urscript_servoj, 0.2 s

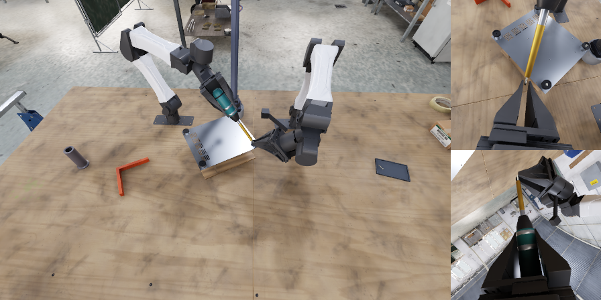R joints 64 -26 127 3 119 34, 280 8 262, 81 54 -21, -42 79 45, 33. L joints 11 11 101 71 46 77, 326 99 162, -17 -67 -72, -93 34 -10, 11. Camera 806 51 719, -62 -8 -78, -8 100 -4
servoj([1.1126, -0.4622, 2.2251, 0.0479, 2.0803, 0.5921]) # right
rq_move(143) # right
servoj([0.1872, 0.1836, 1.7675, 1.2459, 0.8100, 1.3415]) # left
rq_move(219) # left

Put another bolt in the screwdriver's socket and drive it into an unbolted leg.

rq_move(177) # right
servoj([0.1518, 0.1856, 1.7279, 1.3119, 0.8177, 1.2904]) # left
rq_move(217) # left
